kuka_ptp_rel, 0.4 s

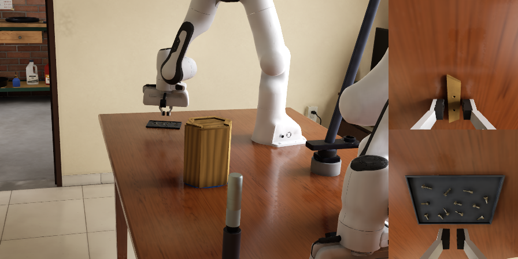R joints -28 21 -8 141 10 18 64, 430 -653 50, 0 0 -100, 95 -32 0, 10. L joints -91 25 27 152 -63 12 -95, 294 649 14, 0 0 -100, -100 1 0, 26. Camera 859 1436 626, -25 -92 -29, -97 25 3

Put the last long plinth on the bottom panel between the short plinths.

R: GRIP(9.8)
L: PTP_REL {A1 0.22, A2 0.06, A3 -0.21, A4 -0.06, A5 -0.25, A6 -0.06, A7 0.26}
L: GRIP(0.0)
